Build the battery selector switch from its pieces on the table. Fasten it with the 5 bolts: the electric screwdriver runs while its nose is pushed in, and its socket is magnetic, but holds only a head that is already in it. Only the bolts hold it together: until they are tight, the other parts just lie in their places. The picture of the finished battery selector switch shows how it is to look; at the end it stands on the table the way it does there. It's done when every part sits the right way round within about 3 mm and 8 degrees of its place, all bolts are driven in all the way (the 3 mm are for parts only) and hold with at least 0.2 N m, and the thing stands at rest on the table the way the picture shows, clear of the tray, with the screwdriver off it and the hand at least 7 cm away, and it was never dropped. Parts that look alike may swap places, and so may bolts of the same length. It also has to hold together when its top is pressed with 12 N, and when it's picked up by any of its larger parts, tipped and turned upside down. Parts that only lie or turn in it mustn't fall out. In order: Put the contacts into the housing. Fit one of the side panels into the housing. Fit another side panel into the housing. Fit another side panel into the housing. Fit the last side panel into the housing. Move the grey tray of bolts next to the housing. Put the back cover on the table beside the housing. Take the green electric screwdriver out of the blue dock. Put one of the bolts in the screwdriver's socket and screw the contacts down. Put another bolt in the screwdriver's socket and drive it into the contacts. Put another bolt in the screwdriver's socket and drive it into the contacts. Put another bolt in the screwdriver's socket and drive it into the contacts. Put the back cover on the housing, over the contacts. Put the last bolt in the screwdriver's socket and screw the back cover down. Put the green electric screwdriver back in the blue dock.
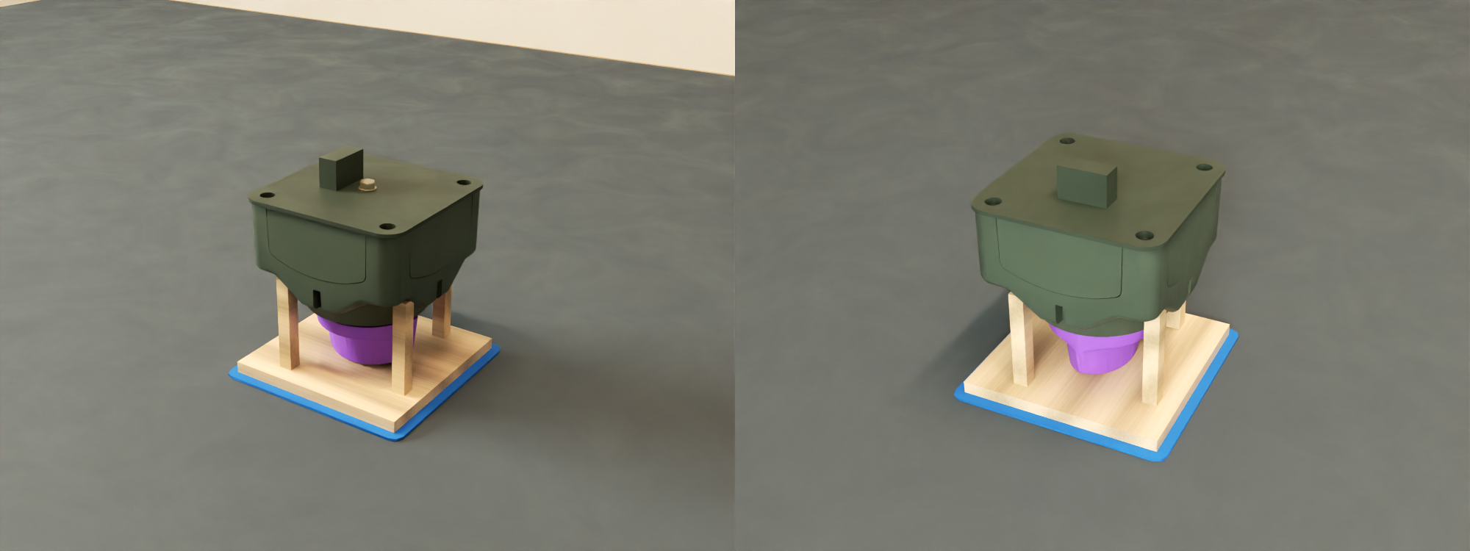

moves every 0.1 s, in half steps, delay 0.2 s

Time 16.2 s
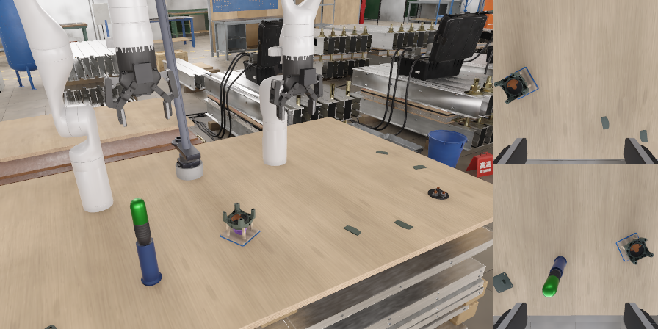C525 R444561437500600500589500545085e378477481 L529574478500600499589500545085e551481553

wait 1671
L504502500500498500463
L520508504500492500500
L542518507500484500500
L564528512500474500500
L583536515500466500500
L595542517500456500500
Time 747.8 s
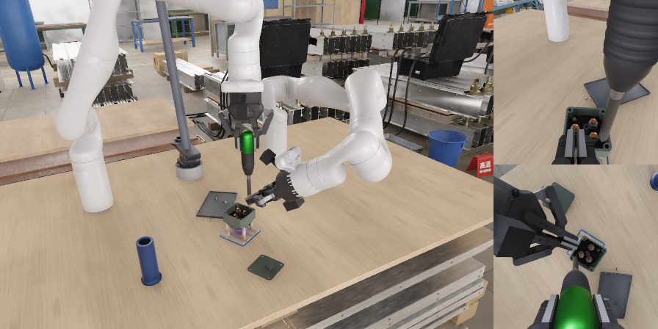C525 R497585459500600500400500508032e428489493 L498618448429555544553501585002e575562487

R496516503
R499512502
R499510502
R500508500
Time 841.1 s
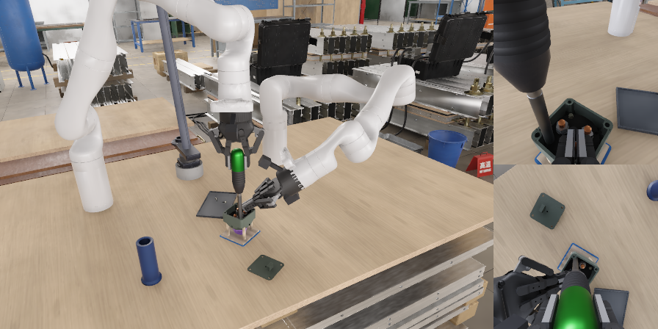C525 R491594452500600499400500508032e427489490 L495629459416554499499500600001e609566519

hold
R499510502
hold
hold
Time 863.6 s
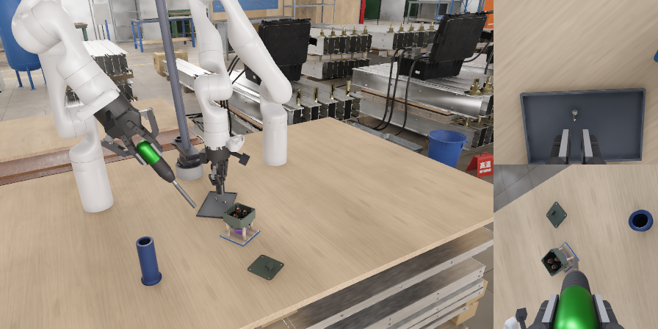C525 R442581439548587509415549482032e377475495 L474638499499600500478500402010e470494544

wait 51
L499504502500502500500
L501512503500504500500
L501522503500508500500
L502528501500510500500
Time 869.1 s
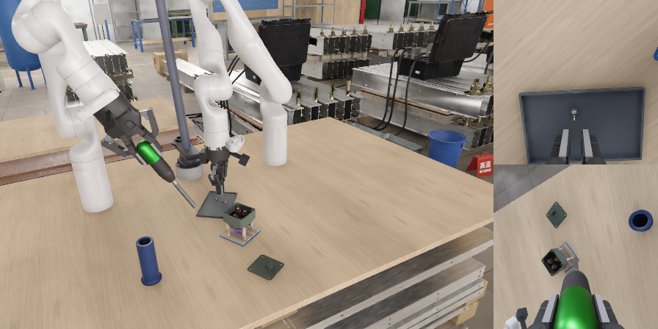C525 R442581439548587509415549482032e377475496 L474639499499600500476500403010e470494543

R500498500501500498500 L501526503500508500500
L499520502
L500516500
L500512500
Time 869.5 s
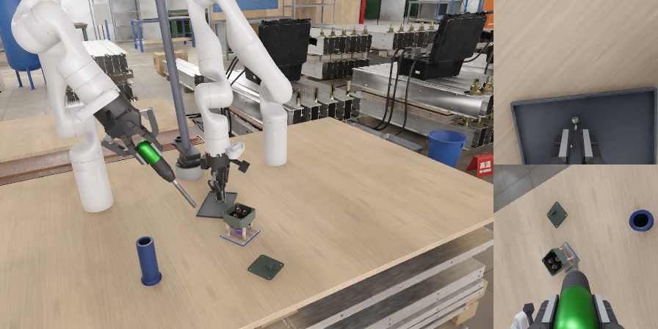C525 R442581439549587509415550482032e377475496 L474644499499600500471500404010e469496539

L500508500
L500504500
L500504500
L500504500
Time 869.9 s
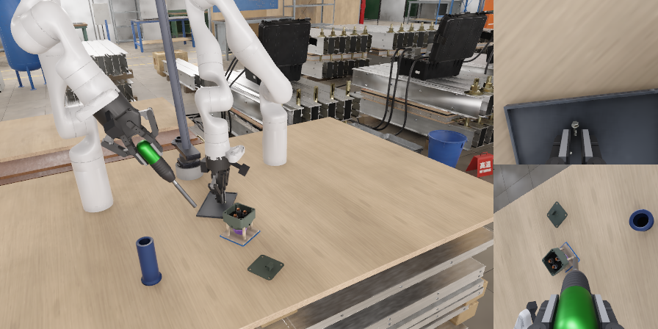C525 R442581439549587509415550482032e377475495 L474647499499600500471500404010e468498537

L500504500
L500502500500502500497
hold
L500502500500500500500
hold
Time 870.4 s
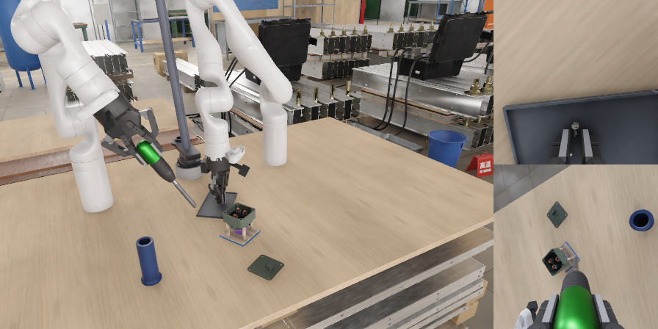C525 R442581439549587509415550482032e377475495 L474647499499600500471500404010e468498536

L500502500500500500497
hold
hold
hold
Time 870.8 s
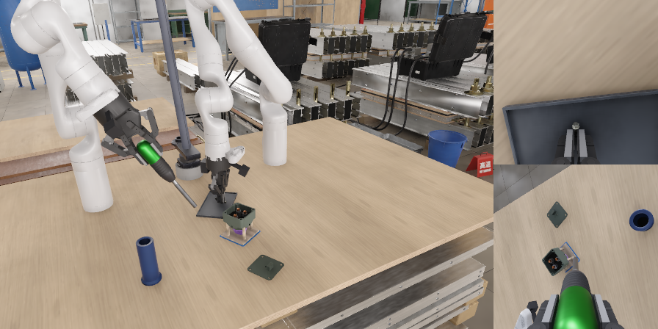C525 R442581439549587509415550482032e377475495 L474647499499600500471500404002e468498536

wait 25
L500498500
L500492500
L500484500
L498474495499504502500
L498460487498514504500
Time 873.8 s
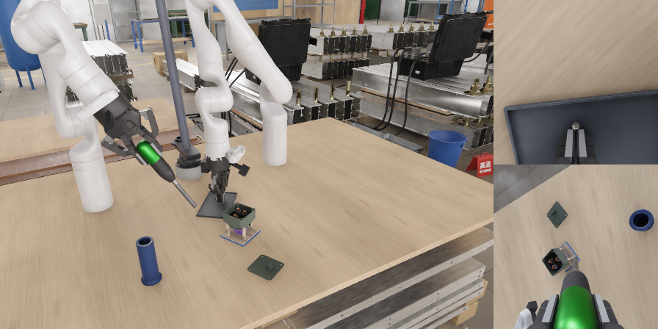C525 R442581439549587509415550482032e377475495 L474646499499600500470500404002e469497538

L497454476498530508500
L497458467495546513500e589464478
L499468461493556517500e613466459
L498472458490556518500e614476457
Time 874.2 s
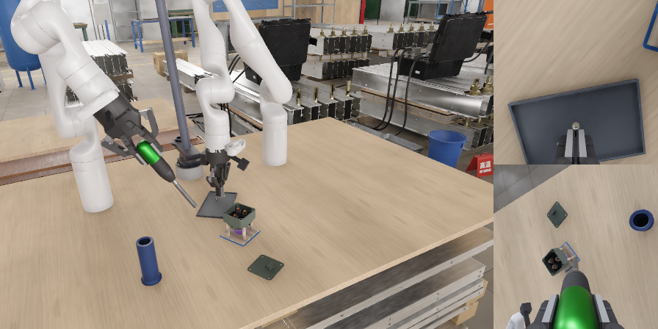C525 R442581439549587509415550482032e377475495 L474638496495600499456497410002e480491538

L499478461489554517500e606486460
L499482461486554517500e605492461
L498484465486554517500e605500461
L498486465484552516500e606506460
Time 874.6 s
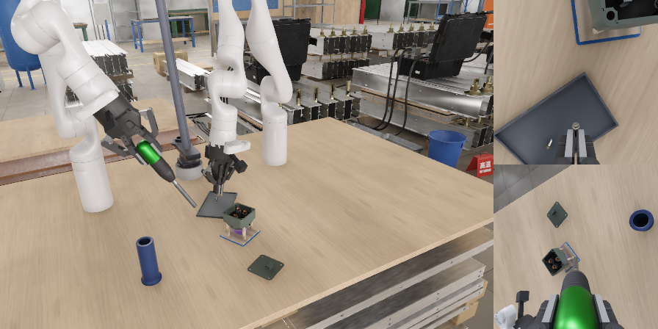C525 R442581439549587509415550482032e377475495 L473633488484599496428486432002e497488531

L498490465482552516500e609514459
L498492465481552515500e611522458
L497492464478554515500e617532456
L496492461477554517500e621540456
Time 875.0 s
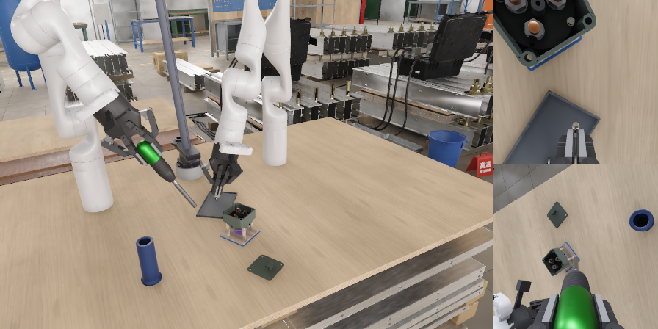C525 R442581439549587509415550482032e377475495 L473630480471595493409470472002e523490522

L497492460475554516500
L497494464474552515500
L497494464471552516500
L498496462469552515500
